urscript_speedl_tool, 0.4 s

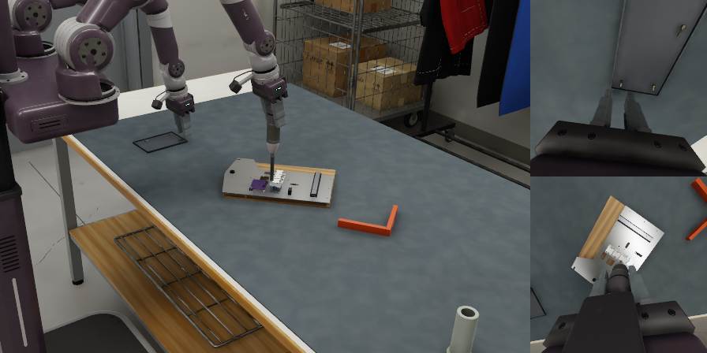R 43 635 1598, 21 97 13, 55 -1 -83, 36. L -241 808 1922, 13 99 11, -63 0 77, 24. Base. Camera 845, 1 45 89, 100 -2 0

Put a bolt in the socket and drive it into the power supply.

speedl(in_tool([-0.001, 0.000, 0.005, 0.00, 0.00, 0.00]), a=5) # right
rq_move(184) # right
speedl(in_tool([0.000, 0.000, 0.000, 0.00, 0.00, 0.00]), a=5) # left
rq_move(191) # left
set_base([0.000, 0.000, 0.000])
